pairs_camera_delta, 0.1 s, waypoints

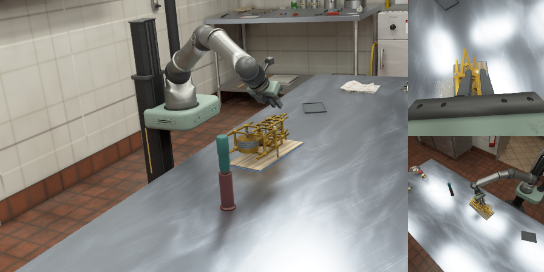R 258 -113 1840, 53 48 70, 74 13 -66, 15. Base. Camera 1443, -9 -94 -32

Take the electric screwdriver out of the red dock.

position x=+0 y=-3 z=-1 rotation rx=-0.4 ry=-0.2 rz=+0.7 | base forward=+0 left=+0 turn_left=+0.0
